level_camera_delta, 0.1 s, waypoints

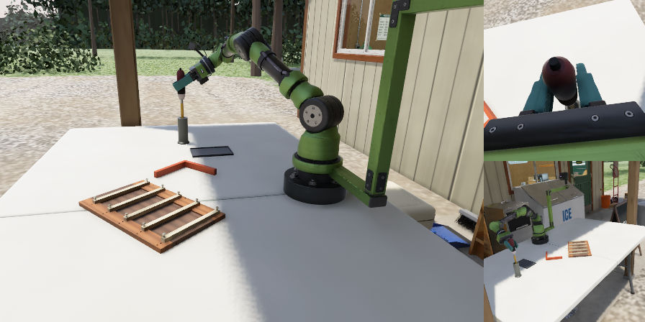R -241 157 1304, -82 54 -18, -22 0 98, 35. Camera 382, 1 33 94, 100 -2 0

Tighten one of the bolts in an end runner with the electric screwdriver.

R499477498501499499490
